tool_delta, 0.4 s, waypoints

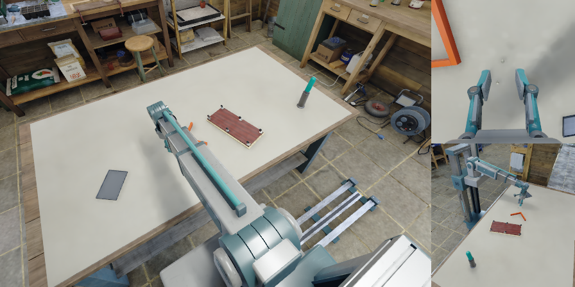R -215 835 624, 11 99 -5, -31 -1 -95, 40. Base. Camera 902, 0 79 61, 100 0 0

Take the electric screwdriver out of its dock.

R501500494500500500499
